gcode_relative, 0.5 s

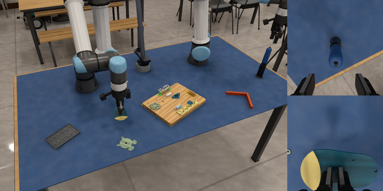R 457 -326 96, 0 -2 -100, -98 19 0, 7. L 406 702 287, 0 0 -100, -87 50 0, 58. Camera 1337 -579 925, -71 31 -63, 40 92 1

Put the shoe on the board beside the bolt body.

T1 G91 G1 X35.4 Y108.5 Z-2.2 A0.1 B0.2 C14.4 S0.0
